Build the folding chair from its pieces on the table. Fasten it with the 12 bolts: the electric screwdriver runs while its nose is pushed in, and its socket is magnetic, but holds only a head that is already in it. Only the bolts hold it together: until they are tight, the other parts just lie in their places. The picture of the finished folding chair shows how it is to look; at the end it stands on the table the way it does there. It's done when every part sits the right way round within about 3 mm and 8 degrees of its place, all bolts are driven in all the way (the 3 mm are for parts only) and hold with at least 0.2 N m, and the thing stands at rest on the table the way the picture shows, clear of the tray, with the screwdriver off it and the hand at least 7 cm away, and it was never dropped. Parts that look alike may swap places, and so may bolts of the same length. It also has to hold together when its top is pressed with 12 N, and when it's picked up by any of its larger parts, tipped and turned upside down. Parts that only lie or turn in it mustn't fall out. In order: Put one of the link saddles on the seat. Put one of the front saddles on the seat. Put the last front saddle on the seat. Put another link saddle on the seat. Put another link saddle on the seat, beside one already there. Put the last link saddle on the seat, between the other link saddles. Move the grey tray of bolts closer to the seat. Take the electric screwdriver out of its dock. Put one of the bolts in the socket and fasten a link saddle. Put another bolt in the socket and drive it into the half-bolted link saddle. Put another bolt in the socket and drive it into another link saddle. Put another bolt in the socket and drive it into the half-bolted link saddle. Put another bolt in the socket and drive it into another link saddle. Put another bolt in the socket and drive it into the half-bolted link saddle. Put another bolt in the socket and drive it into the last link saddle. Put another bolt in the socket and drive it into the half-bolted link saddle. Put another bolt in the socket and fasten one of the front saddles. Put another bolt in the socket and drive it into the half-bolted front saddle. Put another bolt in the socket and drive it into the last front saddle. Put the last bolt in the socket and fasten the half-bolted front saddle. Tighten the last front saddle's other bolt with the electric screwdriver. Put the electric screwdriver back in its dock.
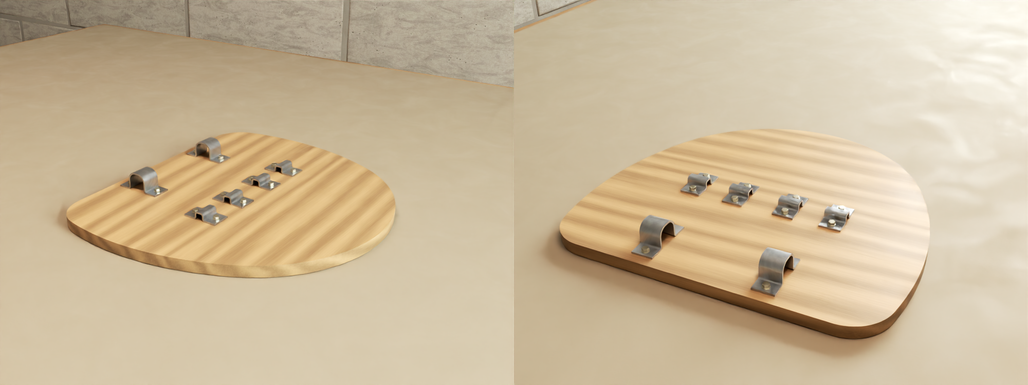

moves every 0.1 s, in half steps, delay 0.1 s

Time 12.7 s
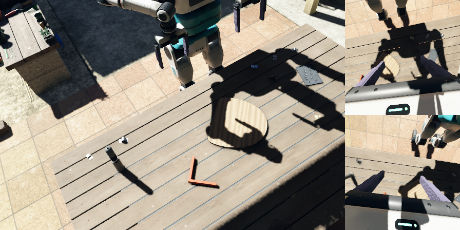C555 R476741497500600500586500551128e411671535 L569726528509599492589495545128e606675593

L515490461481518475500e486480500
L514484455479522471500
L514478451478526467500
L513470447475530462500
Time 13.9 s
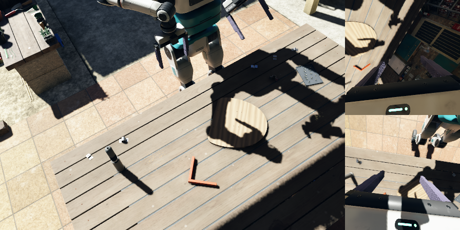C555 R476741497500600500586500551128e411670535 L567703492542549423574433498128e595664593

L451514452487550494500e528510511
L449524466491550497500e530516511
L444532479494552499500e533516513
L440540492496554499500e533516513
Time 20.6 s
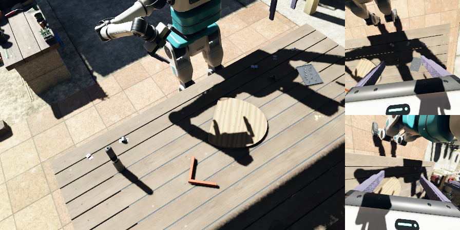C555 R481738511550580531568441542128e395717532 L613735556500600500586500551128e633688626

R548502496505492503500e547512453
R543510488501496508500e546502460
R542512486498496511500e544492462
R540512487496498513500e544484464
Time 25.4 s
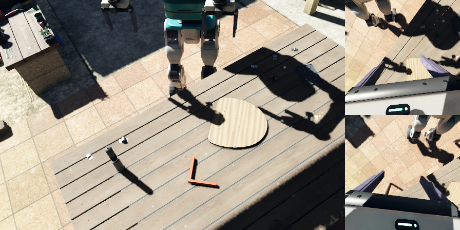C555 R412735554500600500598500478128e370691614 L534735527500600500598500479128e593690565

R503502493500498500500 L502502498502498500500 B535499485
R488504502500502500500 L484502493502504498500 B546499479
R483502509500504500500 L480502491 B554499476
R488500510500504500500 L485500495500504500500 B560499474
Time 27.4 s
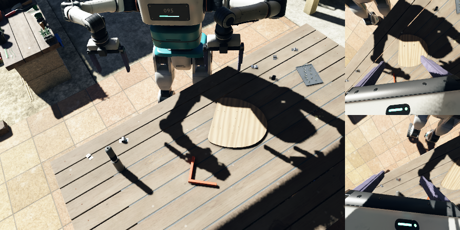C555 R409735479501600500600500494128e362688539 L534735471500600500600500494128e588692512

R524498488498494500500 L525500514500494500500 B520501575
R519500493498494500500 L519498513500496500500 B521501578
R513502494500496500500 L512500508500496500500 B521502579
R510500496 L509500506 B520502579
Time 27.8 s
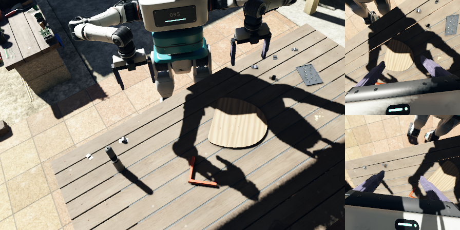C555 R441735456500600500598500521128e380688503 L563735482500600499598500521128e605693534

B520502578
R498500502 L498500500 B519501575
R492500501 L493500493502502500500 B518501570
R486500500500502500500 L490500488502504500500 B517501565
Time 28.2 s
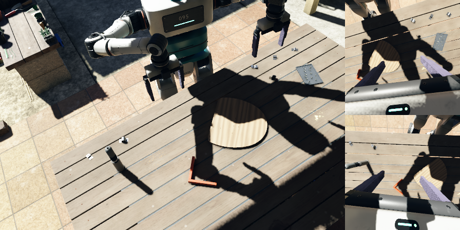C555 R473735442500600501590500543128e403688472 L585735496500600500590500544128e614694558

R482500501500504500500 L489500486500504500500 B515501558
R478500500500506500500 L491500481500504500500 B513501550
R471500499500508500500 L486498476500506500500 B511500542
R467500498500508498500 L483500473500508500500 B508500533
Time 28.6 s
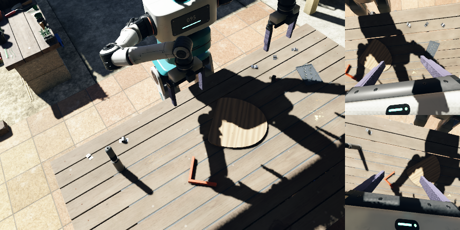C555 R493735436500600501583500555128e422688454 L597735505500600500583500555128e616693572

R463500496500508498500 L482500469500508500500 B505500522
R459498499500508500500 L482498467500508500500 B503500511
R459498499500508500500 L482500465500508498500
R465500496500508500500 L484500468500508498500e491488473
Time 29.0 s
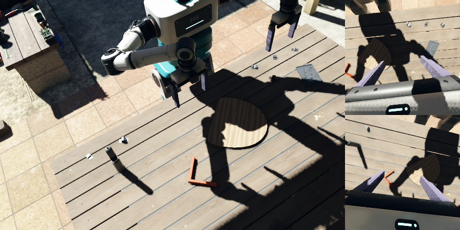C555 R493735434500600500584500555128e424689448 L598735503500600500583500555128e616691572

R475500498500506500500e479496506 L488500478500506500500
R488500502
R496500501 L500502498
hold
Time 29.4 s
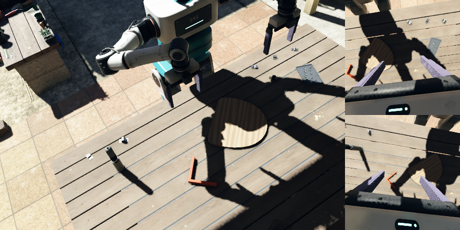C555 R488735434501600500586499552128e418689450 L596735499500600500585500552128e614689568

R498500498 L500500498
hold
hold
hold
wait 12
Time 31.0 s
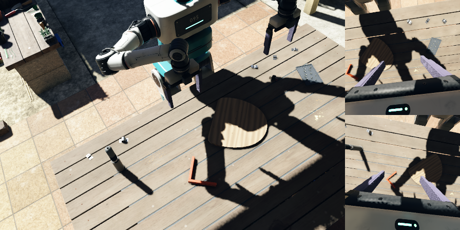C555 R488735434500600500586499552128e418690450 L596735498500600500585500552128e614689568

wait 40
R492506499500504500497 L498508502498494498495
R476518500500516500500 L495526509493476495500
R456534504500528500490 L495546517490456492487
R434550505500540500500 L495564527488436488500
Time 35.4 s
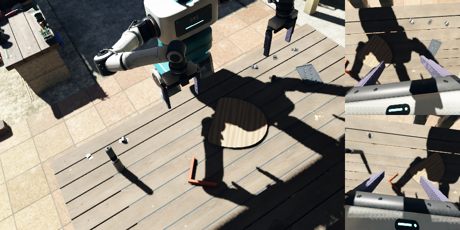C555 R485738434500600500589500545128e416691450 L595739500503600497578500562128e615690570

R420560506500548500500 L498576535487424482478
R416562505502552500495 L499580541488418478500
R416564505502552500490 L500582545490416477491e503510506
R417568502500552502500 L496586547494416477500
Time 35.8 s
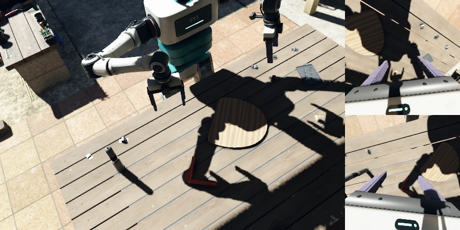C555 R468750435501600500600499510108e399699455 L595756508520598494531499595098e617695577

R419566502500552502494 L494586550498416476491
R419564502502552500500 L493586552502414475500
R419562504500550500494 L491584554506414477491
R418560504500550500500 L488584557510416478500e488532429
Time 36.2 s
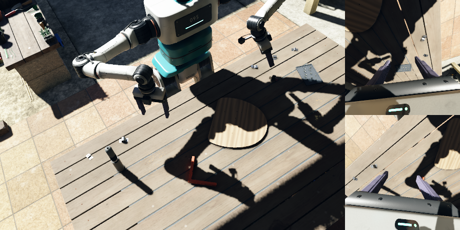C555 R450765436501600500595499470096e384708466 L594775519537592512468500595080e617699569

R418558504500552500494 L484584560515416479491
R418558504500552502500 L480582558517416481500
R418560504500552502495 L477582557518416485492
R419560504500552500500 L477582555520418488500
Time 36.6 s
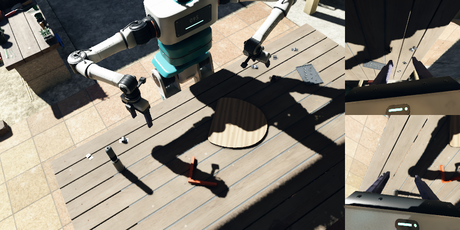C555 R432778437501600500577500436085e372715480 L590793532532583546418500557062e614708555

R419558504500552500494e470520562 L479580552519428493497
R417560502500552500500 L487574551511450496500e502544510
R415562501500552500494e481514556 L496564545506474499500
R413564503500550502500 L502546532502490500500
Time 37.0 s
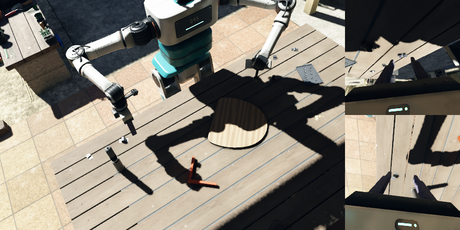C555 R414791438501600500545500411073e366718494 L587810543510575566401500514059e614721553

R424570505498546502500 L503530520
R442576506498536500500e494506525 L503514508
R464574504500522500500
R482562503500510500500
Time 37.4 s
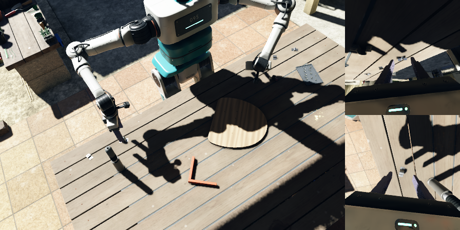C555 R399807439501600500516500401073e364720502 L587816547508574566401500512059e614723555

R492542503498502500503
R498518502
hold
hold
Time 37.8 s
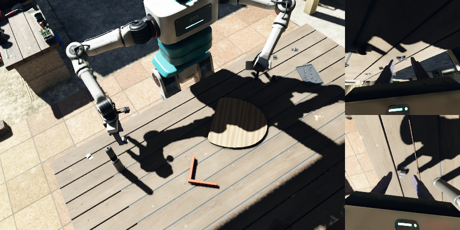C555 R397815439501600499513499401076e364719501 L587816547508574566401500512059e614723555

R500500500500500500495
hold
hold
R500500500500500500505
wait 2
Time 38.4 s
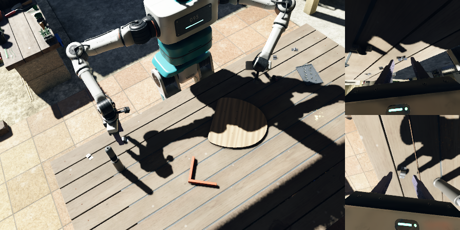C555 R397815439501600499513499401071e364719501 L587816547508574566401500512059e614723555

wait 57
L500500502500500500494
L499502506500502500500
L499504508500504500487
L499506508500506500500
L501506508500506500500
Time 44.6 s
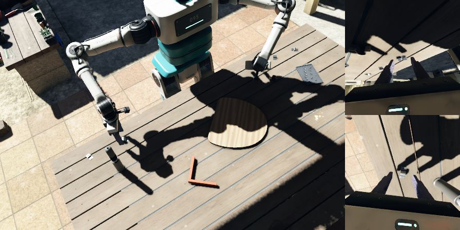C555 R397815439501600499513499401071e364719501 L587816548509574566401500514059e614723555

L501506506
L501506506
L501508506
L501510508
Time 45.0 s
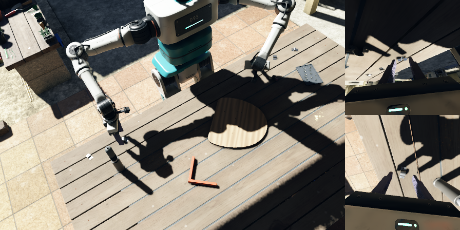C555 R397815439501600499513499401071e364719501 L587817549511574566401500516046e614724556

L501510508
L501508508
L501508508
L501508508
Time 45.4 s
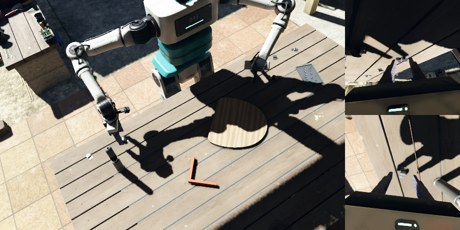C555 R397815439501600499513499401071e364719501 L587819551511574566401500516046e614725557

L501504506
hold
L500502502
L500504502
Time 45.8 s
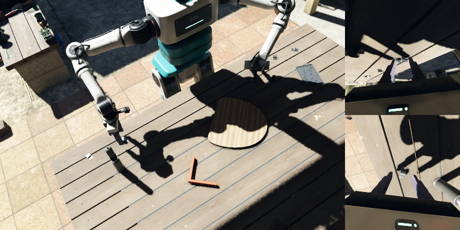C555 R397815439501600499513499401071e364719501 L588820552511574566401500516046e614725557

L500504502
L500502502
L501502504
L501504504
L501506506
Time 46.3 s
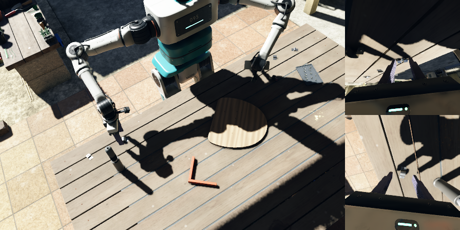C555 R397815439501600499513499401071e364719501 L588821553511575566401500516046e615725558

L500500500
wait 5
L500500500500500500460
L500500500500500500460
L500500500500500500460
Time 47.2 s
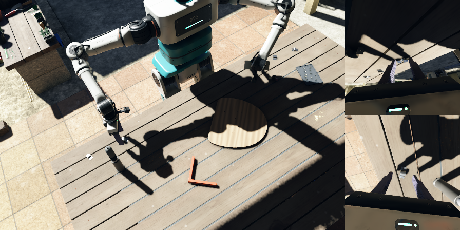C555 R398815439501600499513499401071e364719501 L588821553511574566401500516046e615726558

L500500500500500500464
hold
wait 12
L500488500
L500468500
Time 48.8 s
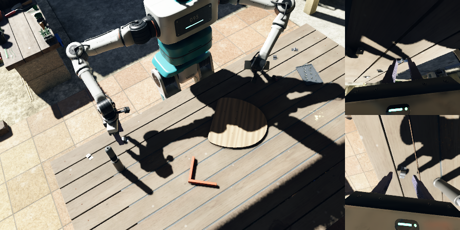C555 R397815439501600499513499401071e364719501 L588821553511574566401500516036e615726558

L499448492492508501500
L499434480483520505500
L498446466469534509500
L498476452456546516500
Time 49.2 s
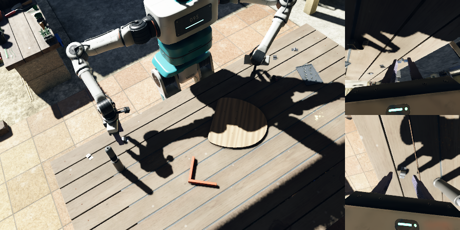C555 R398815439501600499513499401071e364719501 L588811551514579559403500523036e617719562

L494498442449554523500
L489504437449558531500
L485504440454558537500
L484504444456558540500
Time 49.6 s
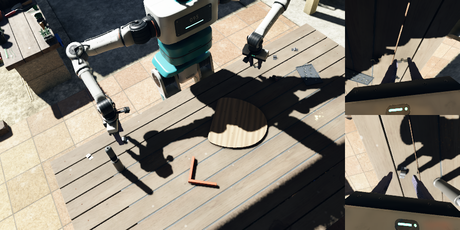C555 R397815439501600499513499401071e364719501 L586808539515597521419499559036e620714578

L480502447461558545500
L479500451468558548500
L478498455474556549500
L479496459479554552500
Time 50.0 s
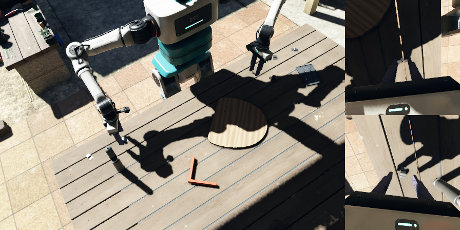C555 R397815439501600499513499401071e364719501 L582808527484599493453498588036e618715597

L479494463483554554500e507510456
L479494463490556557500
L480502465495554554500
L483526473498544545500
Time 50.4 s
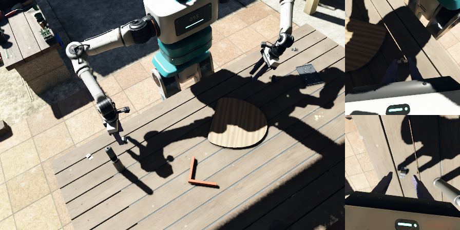C555 R398815439501600499513499401071e364719501 L577807519444583498492498600036e619718588

L491546483499530531500
L497550492498514514500
L499540496
L502522500
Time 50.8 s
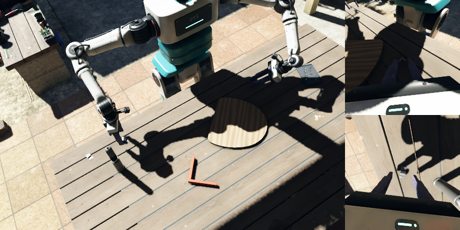C555 R398815439501600499513499401071e364719501 L575816515426566513517500599036e616730568

L502506500
hold
hold
hold
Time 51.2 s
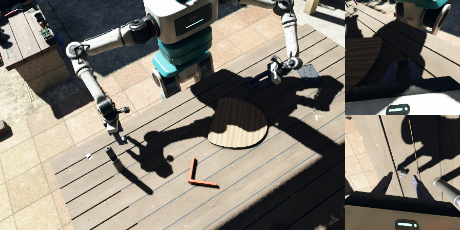C555 R397815439501600499513499401071e364719501 L575818514427567512516500599036e616731568

L500504502
L500510502
L500512500
L500508500
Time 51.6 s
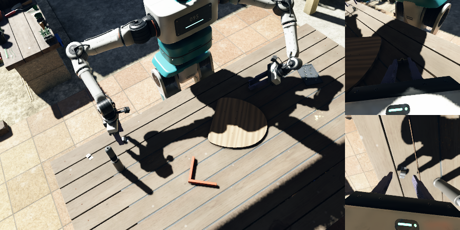C555 R397815439501600499513499401071e364719501 L575819515427567512516500599036e616731568

L500506500
hold
L498504500
L500504500
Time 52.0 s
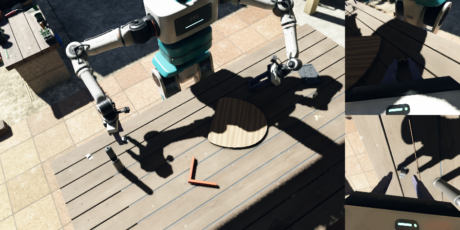C555 R397815439501600499513499401071e364719501 L575820515427567512516500599036e616732567

L500506500
L500508500
L500500500
hold
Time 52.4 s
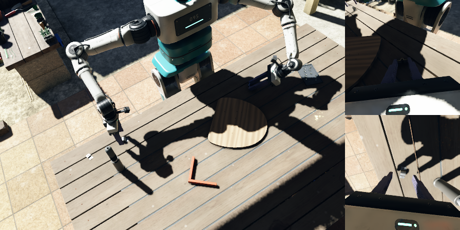C555 R397815439501600499513499401071e364719501 L575820515426566512517500599036e615732567

hold
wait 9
L500500500500500500514
L500500500500500500511
L500488498500500498517
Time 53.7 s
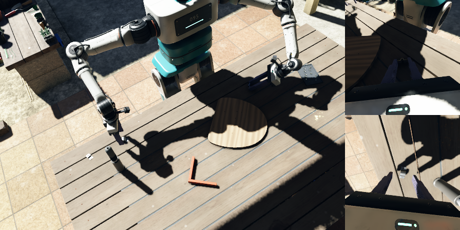C555 R397815439501600499513499401071e364719501 L575820515427567512516500599036e616732567

L497464496
L494458499499502484509
L486474502495502458500
L479488506492500441500
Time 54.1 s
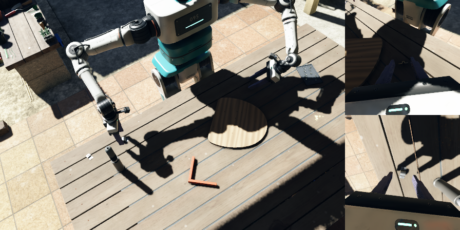C555 R398815439501600499513499401071e364719501 L574814514434574512517499599056e617728570

L477494506488500433500
L477494506488500429500
L475494506490500429500
L477492506490500429505
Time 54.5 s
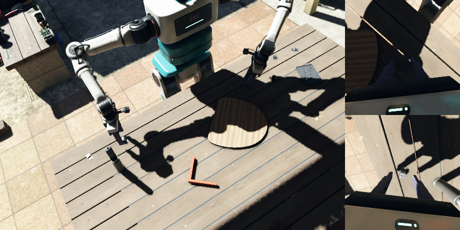C555 R398815439501600499513499401071e364719501 L569813516479598504517499599056e619715572

L480492503487500427500
L482488499487498427503
L479484498488498429500
L484486499488500433500e383552352
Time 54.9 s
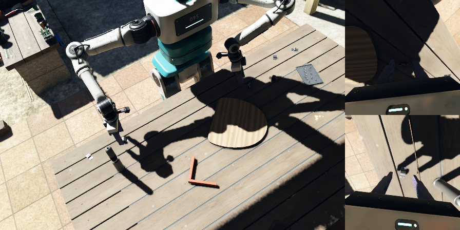C555 R398815439501600499513499401071e364719501 L564810517532594496516499599060e610713545

Re500500500 L500502498490500443500
L516522499490500457500
L524530498496500476500
L522526496
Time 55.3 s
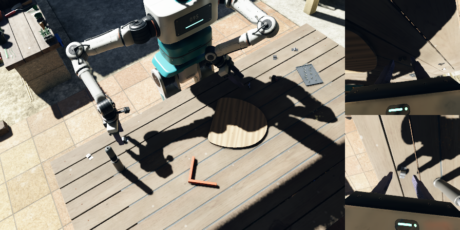C555 R397815439501600499513499401071e364719501 L566813516566574489516500599059e587726521

L514516500
hold
hold
hold
hold
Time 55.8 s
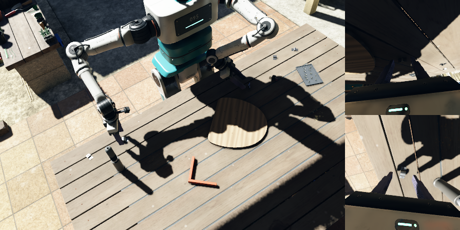C555 R397815439501600499513499401071e364719501 L568815516566574489516500599059e588727521

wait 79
L500502500500500500480
L504506497
L506510497500500500460
L506512499
